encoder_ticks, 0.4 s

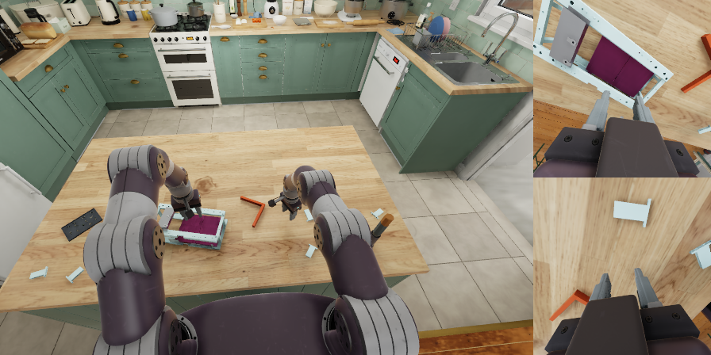R joints -4 84 10 51 0 35 65, 560 -153 64, 0 -1 -100, -88 -48 1, 44. L joints 7 54 18 78 0 29 4, 514 245 184, -1 0 -100, 19 -98 0, 44. Torso joints 855. Base. Camera 22 -1 967, 64 -6 -76, -9 -100 0
2004,3003,2161,2629,2044,2446,2791,44,2124,2660,2257,2937,2047,2383,2098,44,855,0,0,2048

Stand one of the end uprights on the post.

2004,3003,2161,2629,2044,2445,2791,44,2125,2661,2257,2937,2047,2383,2097,44,855,3,-91,2048
